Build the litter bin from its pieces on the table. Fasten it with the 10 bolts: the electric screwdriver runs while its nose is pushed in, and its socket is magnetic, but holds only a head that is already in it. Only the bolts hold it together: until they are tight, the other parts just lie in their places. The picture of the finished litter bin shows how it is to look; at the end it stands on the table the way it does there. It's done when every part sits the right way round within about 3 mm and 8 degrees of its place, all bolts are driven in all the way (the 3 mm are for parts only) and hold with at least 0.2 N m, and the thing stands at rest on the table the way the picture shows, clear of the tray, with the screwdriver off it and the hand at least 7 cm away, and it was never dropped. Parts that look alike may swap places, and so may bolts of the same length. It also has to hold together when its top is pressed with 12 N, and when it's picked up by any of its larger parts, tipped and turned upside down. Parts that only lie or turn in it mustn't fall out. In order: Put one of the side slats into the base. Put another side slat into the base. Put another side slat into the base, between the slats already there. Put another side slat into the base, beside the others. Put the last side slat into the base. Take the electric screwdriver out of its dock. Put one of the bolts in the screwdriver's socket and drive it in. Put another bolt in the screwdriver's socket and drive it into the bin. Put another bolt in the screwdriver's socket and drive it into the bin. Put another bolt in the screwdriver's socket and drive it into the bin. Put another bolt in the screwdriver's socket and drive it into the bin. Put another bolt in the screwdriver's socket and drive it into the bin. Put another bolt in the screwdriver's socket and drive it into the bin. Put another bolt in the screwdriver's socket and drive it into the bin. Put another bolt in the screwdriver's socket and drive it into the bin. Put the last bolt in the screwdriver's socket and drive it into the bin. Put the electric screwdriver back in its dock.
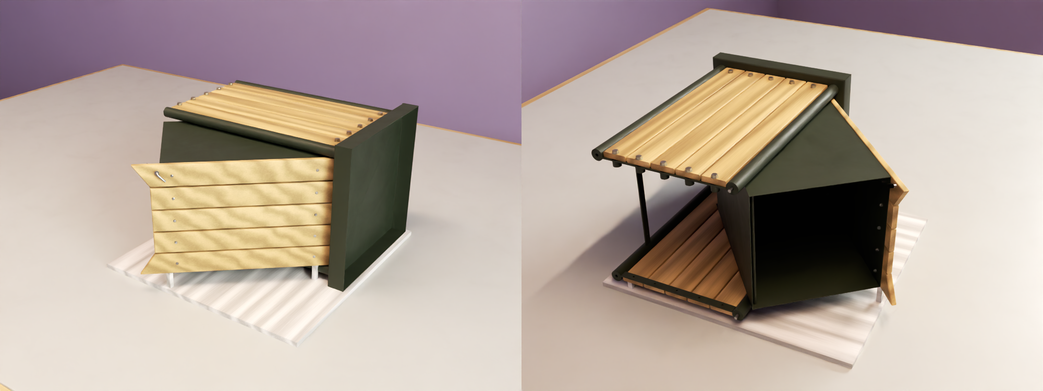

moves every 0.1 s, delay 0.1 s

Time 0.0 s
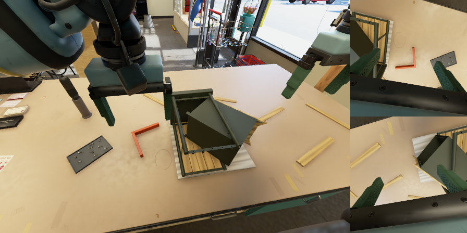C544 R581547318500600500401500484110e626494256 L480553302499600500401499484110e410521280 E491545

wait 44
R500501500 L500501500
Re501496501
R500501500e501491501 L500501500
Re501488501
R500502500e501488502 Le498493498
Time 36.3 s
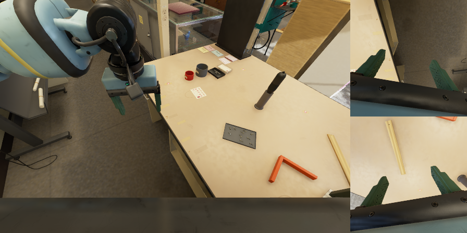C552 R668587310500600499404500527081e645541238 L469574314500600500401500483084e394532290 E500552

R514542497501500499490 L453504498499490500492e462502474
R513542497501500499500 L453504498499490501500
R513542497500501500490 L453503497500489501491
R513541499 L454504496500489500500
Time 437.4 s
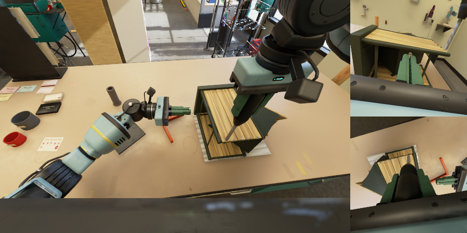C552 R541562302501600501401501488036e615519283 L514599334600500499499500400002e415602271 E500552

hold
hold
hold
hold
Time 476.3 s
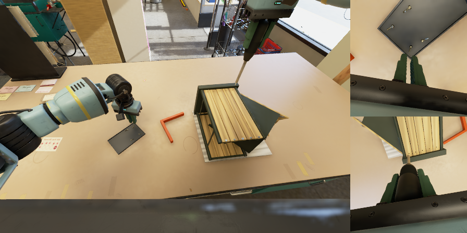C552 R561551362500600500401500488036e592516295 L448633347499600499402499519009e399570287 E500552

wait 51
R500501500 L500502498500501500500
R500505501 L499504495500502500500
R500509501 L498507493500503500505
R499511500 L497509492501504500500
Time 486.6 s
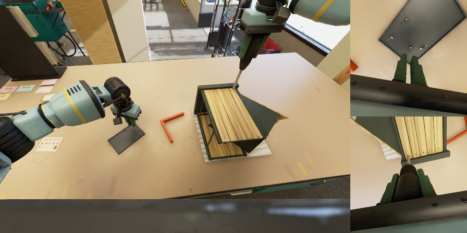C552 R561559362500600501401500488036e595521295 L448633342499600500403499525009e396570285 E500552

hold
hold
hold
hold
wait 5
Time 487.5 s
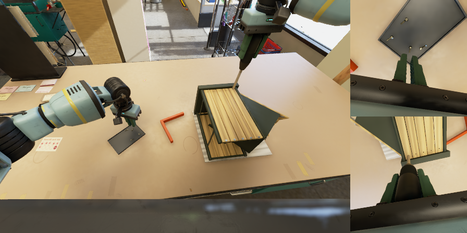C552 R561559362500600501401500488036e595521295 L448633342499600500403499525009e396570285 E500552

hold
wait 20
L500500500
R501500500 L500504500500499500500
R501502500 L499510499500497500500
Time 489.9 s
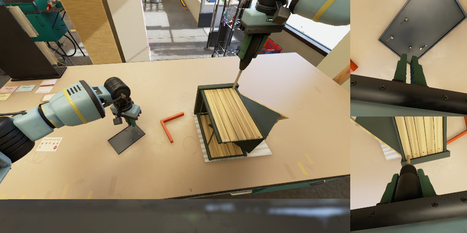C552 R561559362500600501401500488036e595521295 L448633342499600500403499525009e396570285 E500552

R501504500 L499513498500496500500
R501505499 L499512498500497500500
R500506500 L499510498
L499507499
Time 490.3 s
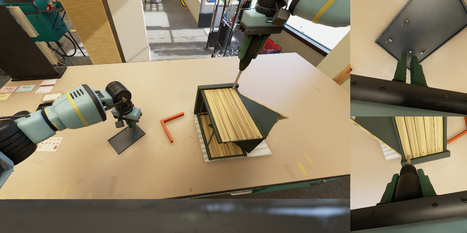C552 R561560363500600501401500488036e595521295 L448638342499600500402499520009e397572285 E500552

R500505500 L499505500
L500502501500500500491
hold
hold
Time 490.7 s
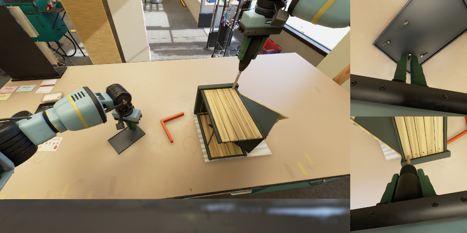C552 R561561363500600501401500488036e595522295 L448640341499600500402500520004e397573285 E500552

hold
hold
L499498501
R500504501 L499492501
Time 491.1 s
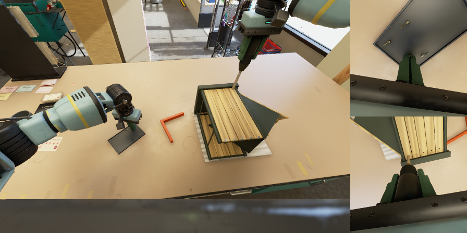C552 R561561363500600501401500488036e595522295 L448639341499600500402500520002e397573284 E500552

L502481501
R500504500 L506473500
L512473498499493494500
R501505500 L518479497498484486500
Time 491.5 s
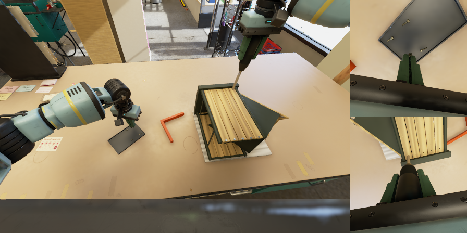C552 R561561363500600501401500488036e595522295 L448632341499600500402499520002e396570285 E500552

L523484497497478481500
L528485497495476478500
L530485497493476477500
L530486497491476477500
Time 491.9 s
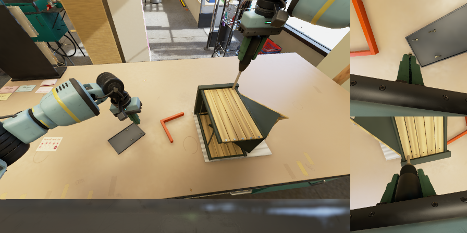C552 R561561363500600501401500488036e595522295 L460623340530596499406529485002e392573281 E500552

R500504500 L530486497489477477500
L530485496487478477500
L529484497485480478500
L529484498483481477500
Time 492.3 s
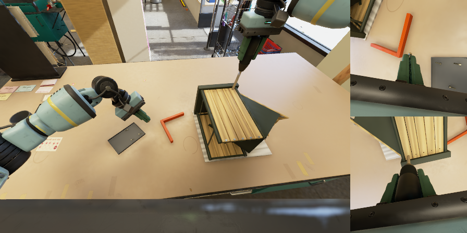C552 R561561363500600501401500488036e595522295 L473617338560580499432551448002e392579277 E500552

L530484497481482477500
R501505500 L530484495480484477500
L528483495479486478500
L527483496478488478500
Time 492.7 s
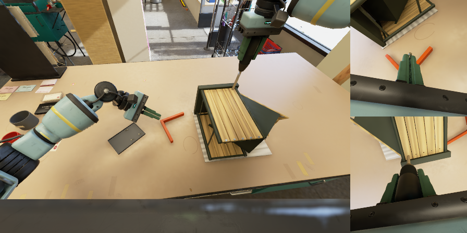C552 R561561363500600501401500488036e595522295 L485610336584554498467549419002e395587274 E500552

L528483496477490478500
L528484496476491477500
L527484497476493477500
L526485497475496478500
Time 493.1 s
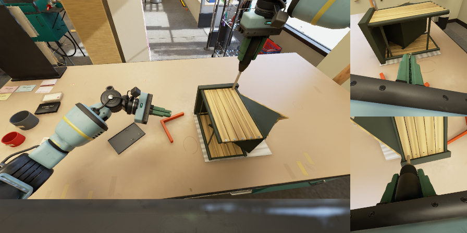C552 R561561363500600501401500488036e595522295 L496603334596526498491527404002e401594271 E500552

L528488498481498483500
R500505501 L531492499489499491500
L528495500496499496500
R500504500 L520498500
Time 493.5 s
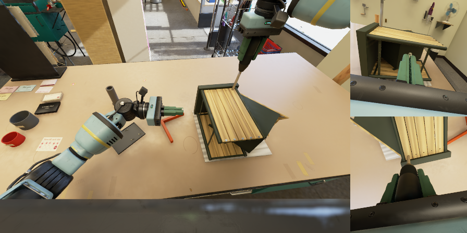C552 R561561363500600501401500488036e595522295 L509598333600501499499501400002e411601270 E500552

R500504500 L511501500500500500500
hold
hold
L500500500
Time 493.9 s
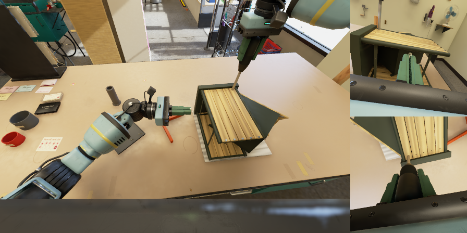C552 R561561363500600501401500488036e595522295 L514598333600500499499500400002e415602271 E500552

R501505500
hold
hold
hold
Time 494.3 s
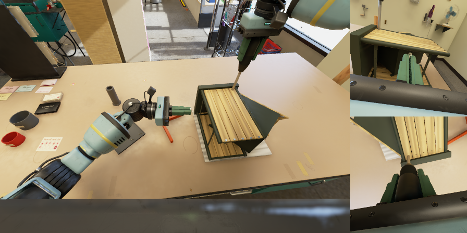C552 R561562363500600501401500488036e595522295 L514598333600500499499500400002e415602271 E500552

hold
R500505500
hold
hold
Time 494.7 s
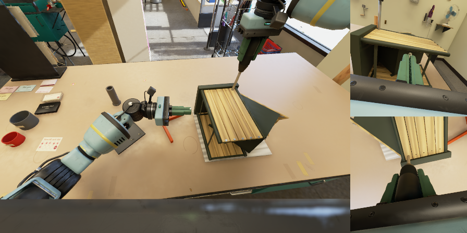C552 R561562363500600501401500488036e595522295 L514598333600500499499500400002e415602271 E500552

hold
R501505500
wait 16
R501504500
R501501500
R501497500
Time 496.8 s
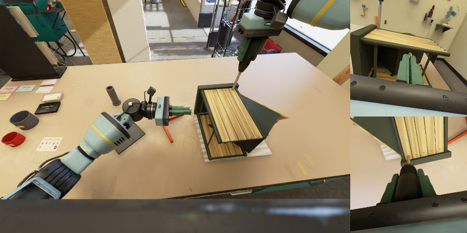C552 R561562363500600501401500488036e595522295 L514598333600500499499500400002e415602271 E500552

R501494500
R500490500
R499480499
R495476497e493485499
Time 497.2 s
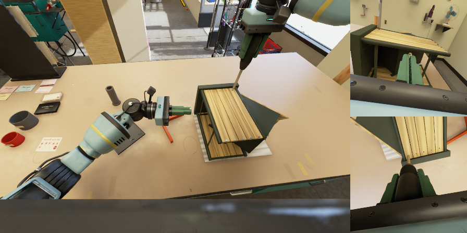C552 R561557363500600500401500488036e594520295 L514598333600500499499500400002e415602271 E500552

R485478491
R473483484
R462491477
R456494473e496494499
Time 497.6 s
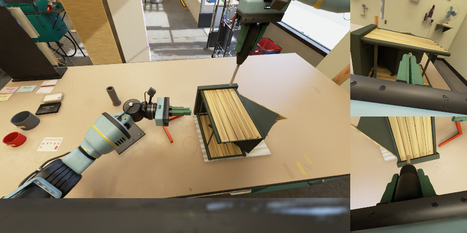C552 R550551357500600501401500488036e592517295 L514599334600500499499500400002e415602271 E500552

R456498472
R458500471
R457498473
R458501475e485495503
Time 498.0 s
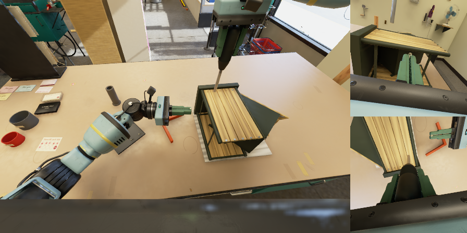C552 R532549344500600501401501488036e588514295 L514597333600500499499500400002e415602271 E500552

R459500476
R463498479
R472498484
R482498490
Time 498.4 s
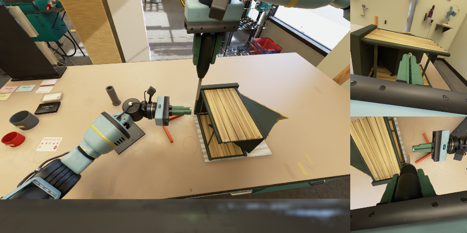C552 R517549335500600501401500488036e582513296 L514598333600500499499500400002e415602271 E500552

R492499496
R498499499
hold
hold
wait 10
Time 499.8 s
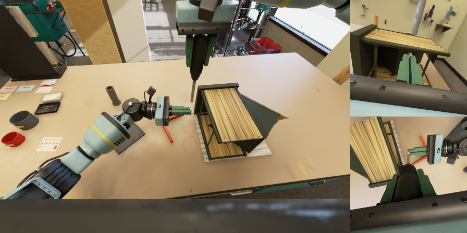C552 R514549334500600501401500488036e580512297 L514598333600500499499500400002e415602271 E500552

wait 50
L500498500500500500508
L500494500
L500488500
L500484501
L500484502
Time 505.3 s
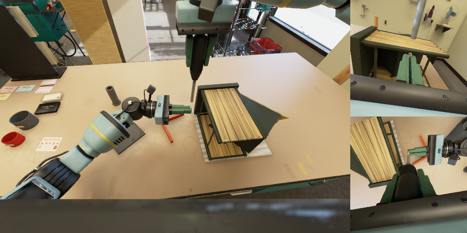C552 R514549334500600500401500488036e580512297 L514595333600500499499500400002e414601272 E500552

L500487501
L501490500
L501493500
L500494500
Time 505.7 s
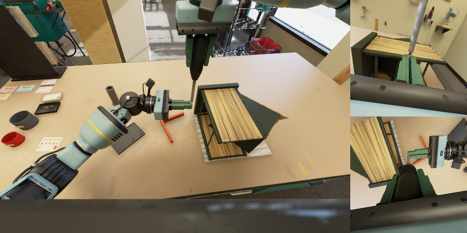C552 R514549334500600501401500488036e580512297 L515589334600500499499500400002e413599274 E500552

L500494500
L500494500
L500495499500500499508
hold
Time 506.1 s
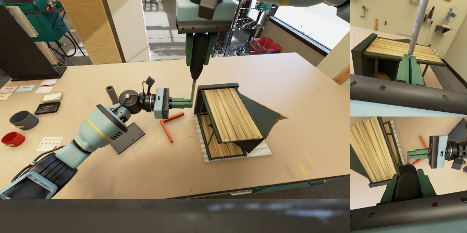C552 R514549334500600501401500488036e579512297 L515588334600501499499500400003e413598274 E500552

L500497500
L500497500
hold
hold
L500497499
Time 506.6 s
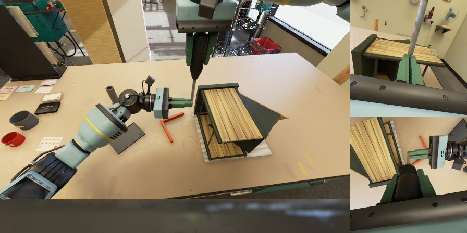C552 R514548334500600500401500488036e579512297 L515587334600500499499500400002e413598274 E500552

hold
L501497499
L501498499
L501502500
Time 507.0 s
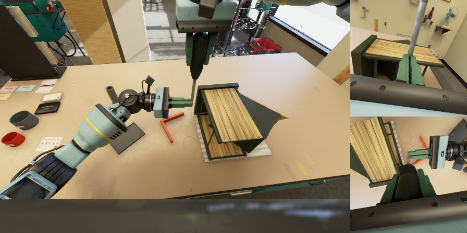C552 R514548333500600500401500488036e579512297 L515587334600500499499500400002e413598274 E500552

L500503500
L500502500
hold
hold
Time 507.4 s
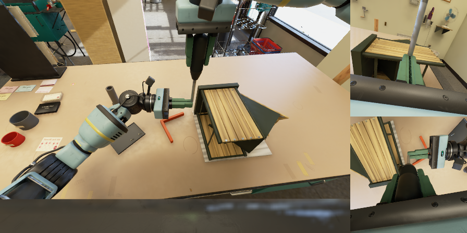C552 R514549334500600500401500488036e579512297 L515588334600500499499500400002e413598274 E500552

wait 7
L500500500500500500514
L500501500500500500508
hold
hold
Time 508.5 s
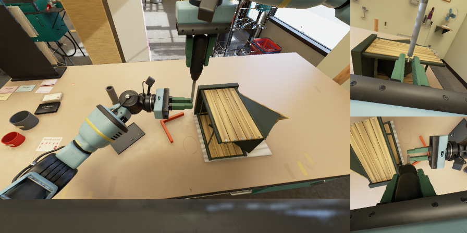C552 R514549334500600500401500488036e579512297 L515588334600500499499500400010e413598274 E500552

L497501500
L491502500
R503499502 L482505500
R508499505 L471510500
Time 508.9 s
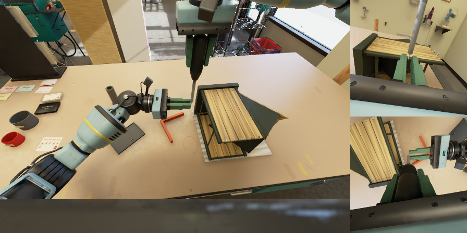C552 R514549334500600501401500488036e580512297 L511589334600500499499500400010e411599273 E500552

R516499511 L464516500499500507500
R528499519e514501497 L460521500495500520500
R537500524 L457523501492499530500e457462507
R540500528e514503496 L454525501492498533500
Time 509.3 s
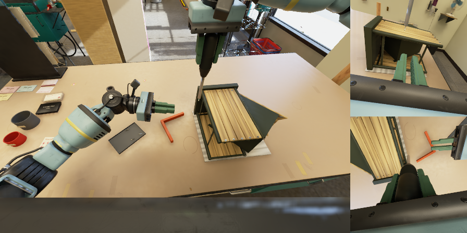C552 R525550342500600501401500488036e585515297 L493598335597525499501494400010e396590272 E500552

R541505529 L453531499491496534500
R540492529 L452518503494495533500
R541501527 L452524500493495534500
R539503527 L452522501494494534500
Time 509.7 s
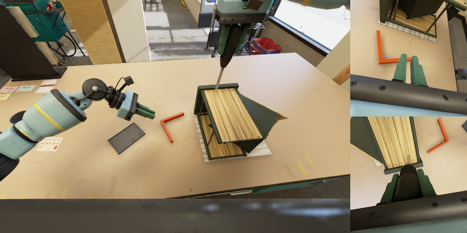C552 R541550353500600500401500488036e588515296 L475607334576565499512485402010e387578274 E500552

R532502523 L451520502495493534500
R522501515e499499500 L450519503496492533500
R512500508 L450519503497492533503
L453522502498492533500
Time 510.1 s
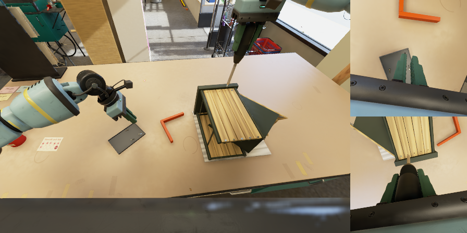C552 R554553362500600500401500488036e589518297 L453617335536593500530489405010e383568277 E500552

R500502501 L461528500498493529497
L474530502499496518500
L487531501500498508500
L494524500500499503500
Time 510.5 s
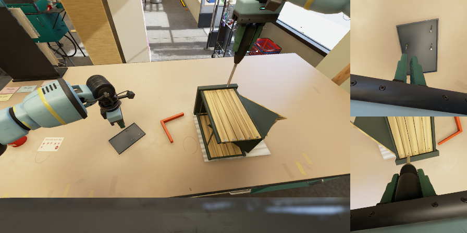C552 R554553363500600500401500488036e588518297 L438629336502600499541498409008e386565280 E500552

L498514501
L500506500
hold
L500500500
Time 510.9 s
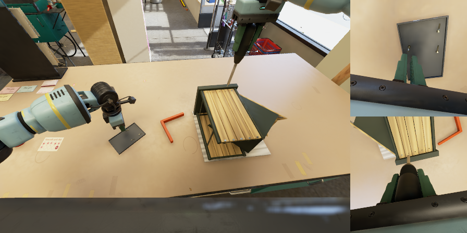C552 R554553363500600500401500488036e588518297 L437634336500600499541499409008e387568280 E500552

hold
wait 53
R500502500 L503502502
R500506499 L506505504500499500506
R500510500 L509508505500498500500
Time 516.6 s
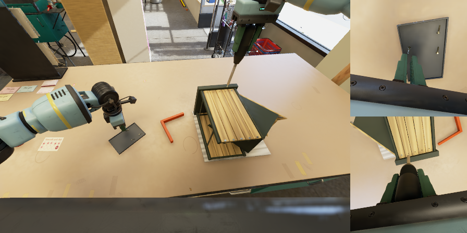C552 R554554363500600501401500488036e589518297 L438635337500600499541499409008e387568280 E500552

R500510500 L510509505500497500500
R500509500 L509509504500498500497
R500507501 L505508502
R499504500 L502507501501499500500
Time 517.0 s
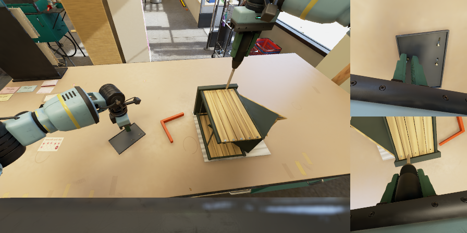C552 R554559363500600501401500488036e590521297 L442639339500600499544499410011e392571282 E500552

R498501499 L501506500
R499500498
R502500498 L500503500500500500496
hold
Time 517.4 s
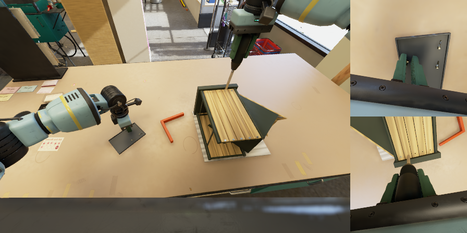C552 R554560363500600501401500488036e590522297 L442640340500600500545500411006e392572283 E500552

R502501501
R500501502 L501501497
R499501503 L502500494
R498502501 L503500493
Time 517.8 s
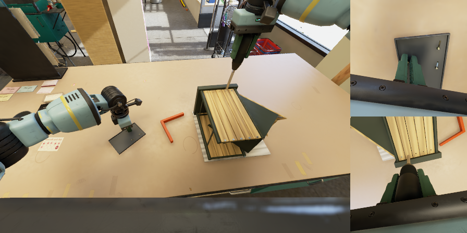C552 R554560363500600500401500488036e590522297 L443641338500600500545500411006e392572282 E500552

R499501499 L503500493
R500498498 L502500495
R501498498 L501500498499500500504
hold
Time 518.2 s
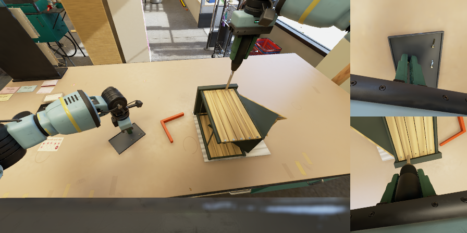C552 R554560363500600501401500488036e591522297 L443641336500600499545500411011e392572282 E500552

R501499501
R501500501 L499497500
R499500501 L498493499
L493490496
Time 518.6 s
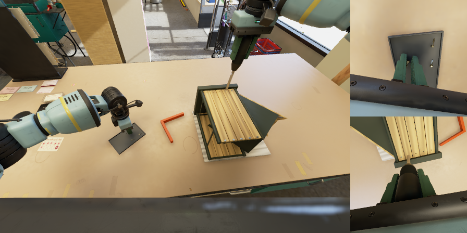C552 R554561363500600500401500488036e591522297 L443639336500600499545499411010e391571282 E500552

R499500500 L488489493500500500503
R500500499 L486491493
R501499499 L489494495500500500495
L494497497
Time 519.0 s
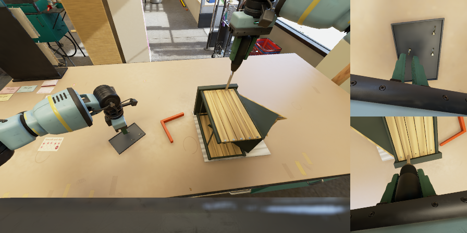C552 R554561363500600500401500488036e591523297 L438635333500600499545499411013e386569279 E500552

hold
hold
L500500500
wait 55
R500500500 L500502500
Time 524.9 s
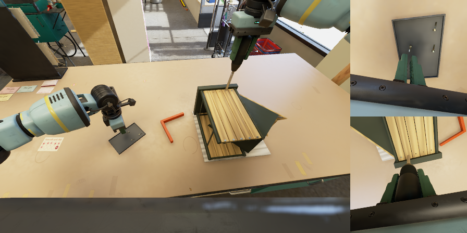C552 R554561363500600500401500488036e591523297 L438635333500600499545499411007e386569279 E500552

R500502500 L501506501
R500503500 L503510501
R500504500 L503511501
R500506500 L503510501
